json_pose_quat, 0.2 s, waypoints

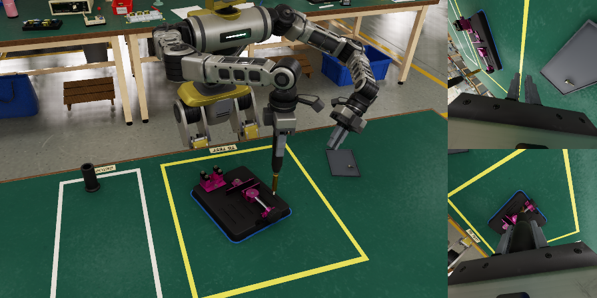R 571 -116 245, 0 0 -100, 92 -38 0, 34. L 480 169 100, 18 -65 -74, 28 75 -60, 12. Base. Camera 1231 -603 841, -72 36 -60, 45 89 0
{"right": {"position": [0.571, -0.116, 0.245], "rotation": [0.001, -0.831, -0.556, 0.001], "gripper": 0.034}, "left": {"position": [0.480, 0.169, 0.100], "rotation": [0.136, 0.101, 0.926, -0.337], "gripper": 0.012}, "base": [0.000, 0.000, 0.000]}

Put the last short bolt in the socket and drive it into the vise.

{"right": {"position": [0.595, -0.155, 0.218], "rotation": [-0.001, -0.829, -0.559, -0.002], "gripper": 0.024}, "left": {"position": [0.492, 0.192, 0.087], "rotation": [0.042, -0.098, 0.963, -0.248]}}
